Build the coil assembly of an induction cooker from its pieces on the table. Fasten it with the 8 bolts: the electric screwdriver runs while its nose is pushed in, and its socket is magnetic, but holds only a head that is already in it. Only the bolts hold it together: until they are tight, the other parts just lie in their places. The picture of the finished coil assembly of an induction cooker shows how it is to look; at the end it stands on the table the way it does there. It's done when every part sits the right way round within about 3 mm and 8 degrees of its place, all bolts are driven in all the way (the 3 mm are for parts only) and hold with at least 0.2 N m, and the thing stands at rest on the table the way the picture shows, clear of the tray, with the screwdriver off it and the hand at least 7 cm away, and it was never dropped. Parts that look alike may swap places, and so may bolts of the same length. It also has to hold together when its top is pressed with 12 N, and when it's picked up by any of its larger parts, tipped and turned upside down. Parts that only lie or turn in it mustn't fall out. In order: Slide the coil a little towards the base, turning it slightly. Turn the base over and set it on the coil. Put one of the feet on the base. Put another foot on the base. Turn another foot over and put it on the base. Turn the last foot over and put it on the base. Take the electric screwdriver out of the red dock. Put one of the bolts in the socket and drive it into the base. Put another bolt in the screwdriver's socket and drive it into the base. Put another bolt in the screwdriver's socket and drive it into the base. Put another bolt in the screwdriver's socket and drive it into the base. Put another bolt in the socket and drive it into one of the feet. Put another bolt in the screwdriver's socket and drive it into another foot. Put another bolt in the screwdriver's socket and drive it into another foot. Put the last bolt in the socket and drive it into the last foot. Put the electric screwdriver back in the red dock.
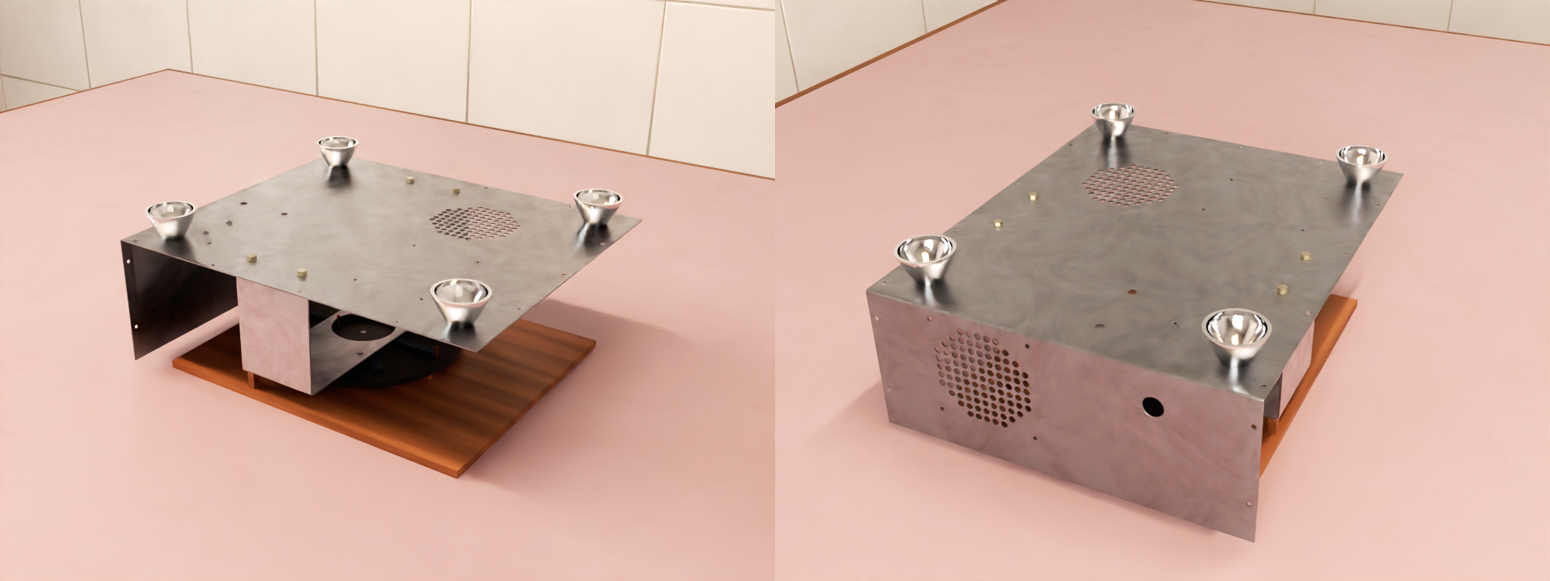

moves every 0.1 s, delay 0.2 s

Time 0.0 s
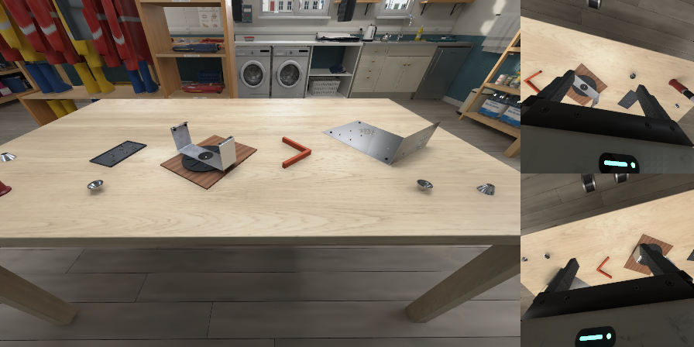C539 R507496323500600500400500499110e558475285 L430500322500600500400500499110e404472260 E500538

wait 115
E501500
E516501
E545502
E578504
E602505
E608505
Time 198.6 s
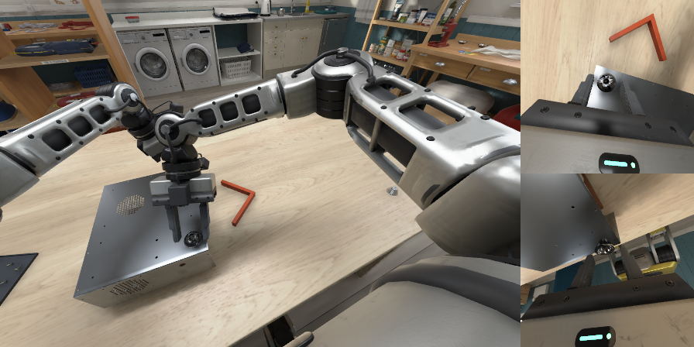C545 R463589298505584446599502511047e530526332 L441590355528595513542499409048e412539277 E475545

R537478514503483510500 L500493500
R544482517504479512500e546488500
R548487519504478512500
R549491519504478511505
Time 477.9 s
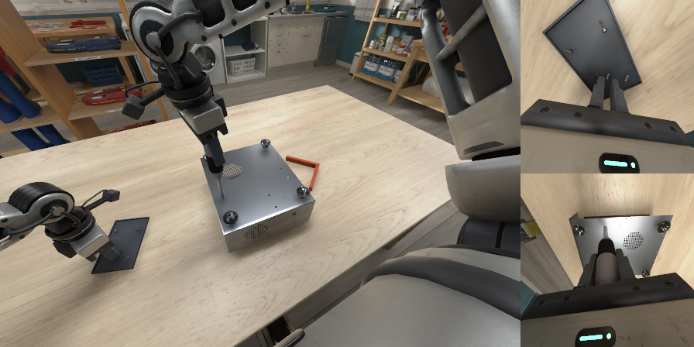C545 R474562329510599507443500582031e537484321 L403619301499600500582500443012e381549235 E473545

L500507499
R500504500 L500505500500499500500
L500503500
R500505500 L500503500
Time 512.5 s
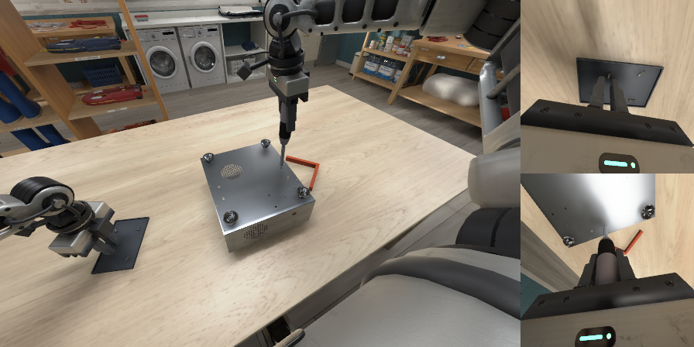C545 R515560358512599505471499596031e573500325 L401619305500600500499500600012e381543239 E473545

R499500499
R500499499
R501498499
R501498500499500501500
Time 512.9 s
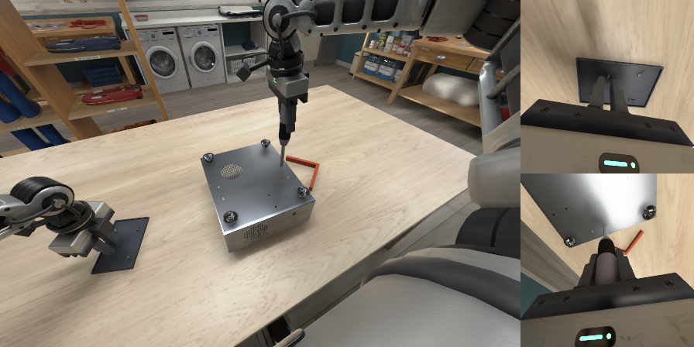C545 R515560358513599505471499596031e573500325 L401619305500600500499500600012e381543239 E473545

R501499501
R500500501
R499499501
R498499501
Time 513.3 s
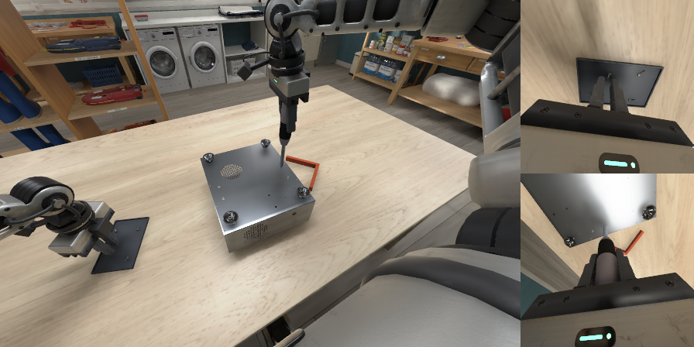C545 R515560358512599504471499596031e574500325 L401619305500600500499500600012e381543239 E473545

R498499499
R498499498
R499499498
R501499498
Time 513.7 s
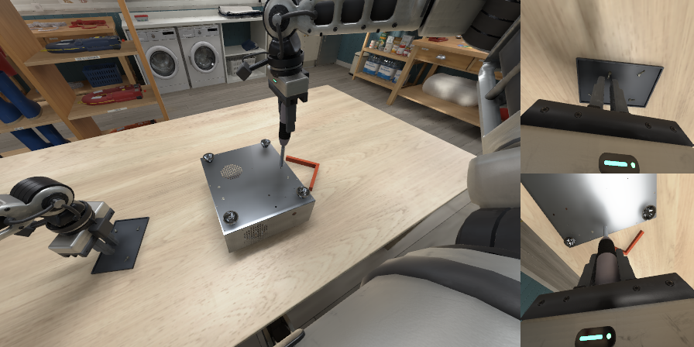C545 R515560358513599504471500596031e573500325 L401619305500600500499500600012e381543239 E473545

R502499499
R502499500
R501499501
R500500501
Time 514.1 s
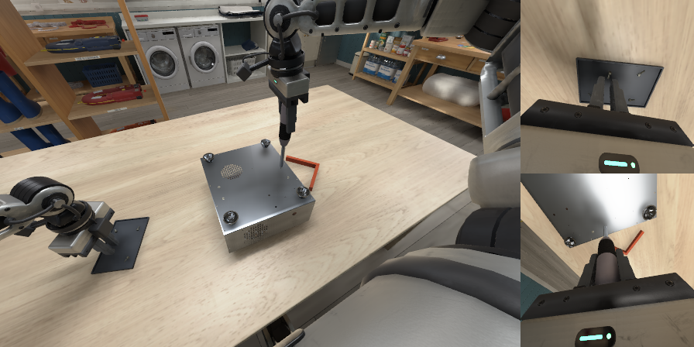C545 R515560358512599504471499596031e574500325 L401619305500600500499500600012e381543239 E473545

hold
R499500499
hold
hold
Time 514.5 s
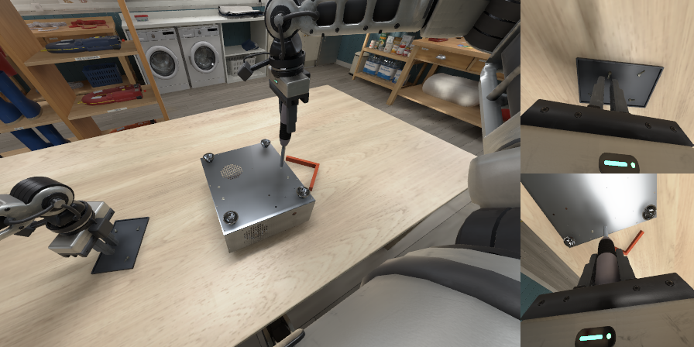C545 R515561358512599504471500596031e574500325 L401619305500600500499500600012e381543239 E473545

hold
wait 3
R500501500
hold
R500501500
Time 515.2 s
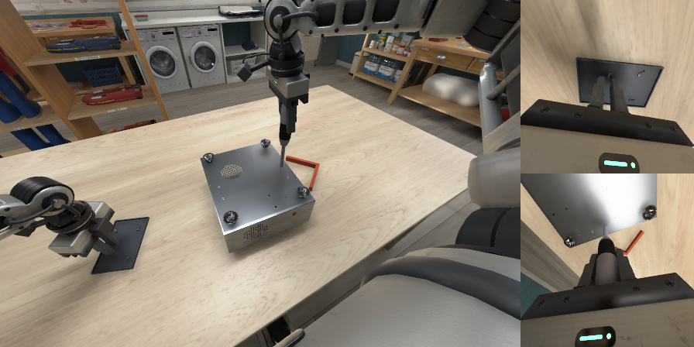C545 R515561358512599504471499596031e573500325 L401619305500600500499500600012e381543239 E473545

R499501500
hold
R500500499
R500500499
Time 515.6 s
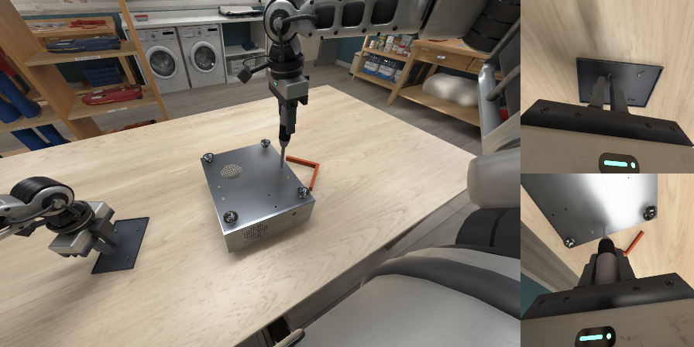C545 R515562358512599504471500596031e573501325 L401619305500600500499500600012e381543239 E473545

hold
hold
hold
hold
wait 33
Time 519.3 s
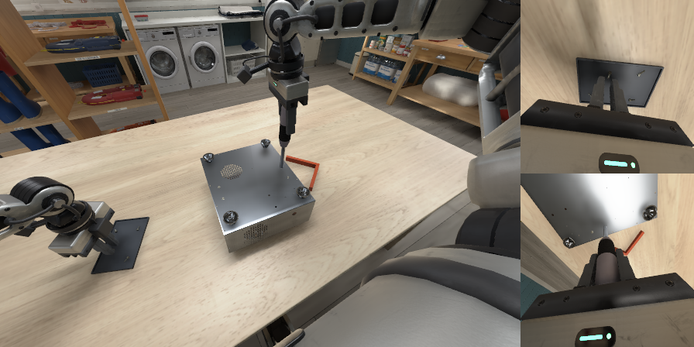C545 R515562358512599504471499596031e573501325 L401619305500600500499500600012e381543239 E473545

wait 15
R500501500
R500502500 L499501500
R500504500 L499503500
R500506499 L499505500
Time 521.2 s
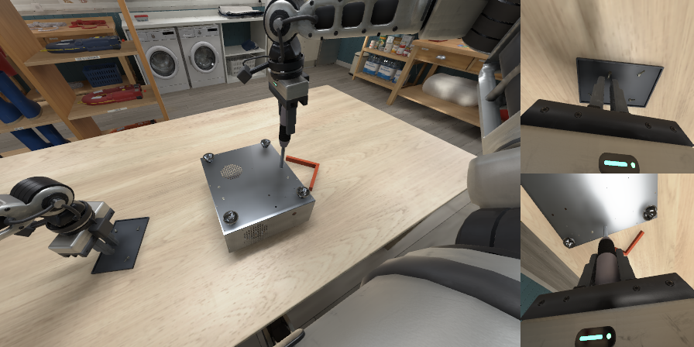C545 R515562358512599504471499596031e573501325 L401619305500600500499500600012e381543239 E473545

R500506499 L499506500
L499506501
L500506501
R500504500 L500504500
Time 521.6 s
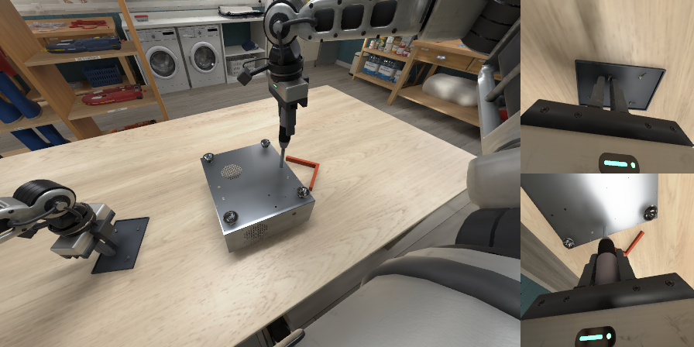C545 R515562358512599505471499596031e573501325 L401621305500600500499500600012e381544239 E473545

L500503500
hold
hold
L500503500500500500488
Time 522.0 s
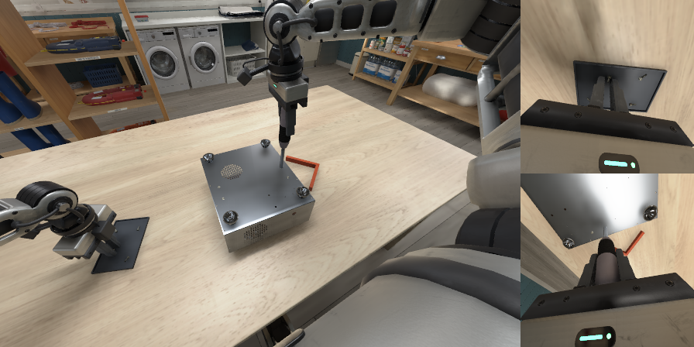C545 R515562358512599505471499596031e573501326 L401622305500600500499500600012e381545240 E473545

hold
R500505500
hold
hold
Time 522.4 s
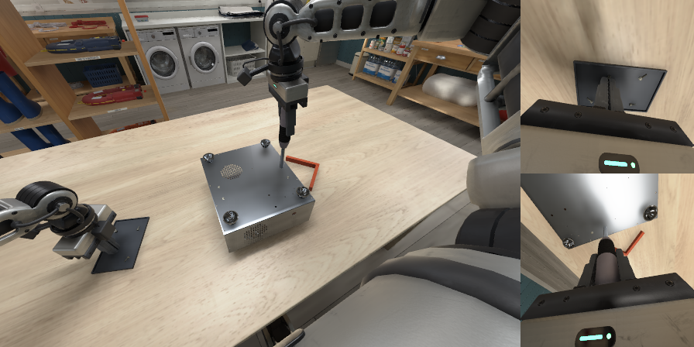C545 R515563358512599505471499596031e573501326 L401622305500600500499500600002e381545239 E473545

hold
hold
hold
L500502500
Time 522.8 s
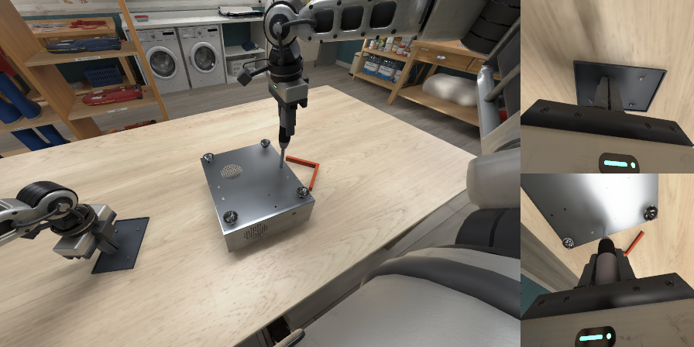C545 R515563358512599505471499596031e573501326 L401622305500600500499500600002e381545240 E473545

L500500500
L500496500
R500504500 L500491500
L500488501
